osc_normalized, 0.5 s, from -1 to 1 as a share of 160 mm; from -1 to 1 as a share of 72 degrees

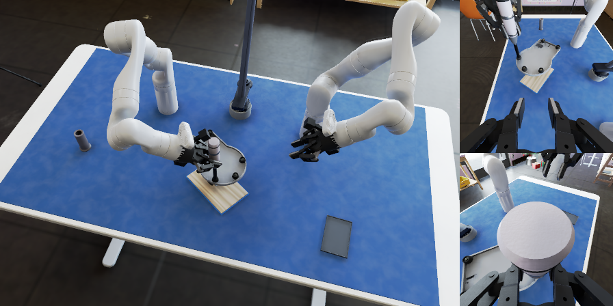R 503 16 323, -38 67 -64, 87 50 0, 35. L 418 270 350, 0 -72 -70, -100 0 0, 39. Camera 1166 220 1309, -57 -13 -81, -24 97 2

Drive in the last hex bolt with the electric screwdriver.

[-0.021, -0.024, 0.109, 0.000, 0.000, 0.000, 1.00, 0.000, 0.000, 0.000, 0.000, 0.000, 0.000, 0.10]
